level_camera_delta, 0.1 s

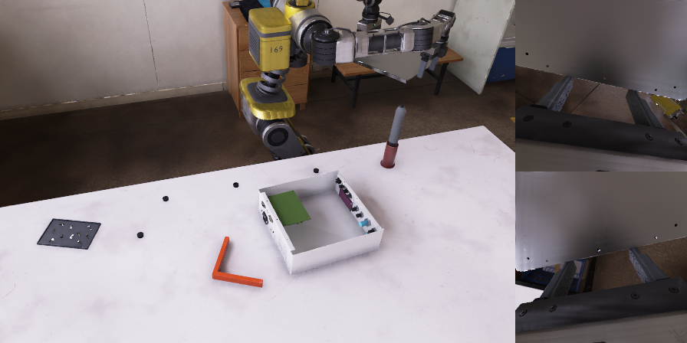R 668 818 1575, -6 100 4, 71 1 70, 84. L 470 818 1778, 4 100 -5, -71 -1 -70, 84. Base. Camera 1710, 0 65 76, 100 0 0

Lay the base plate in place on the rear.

R490497503504501503501 L510495486497501496500 B460501476
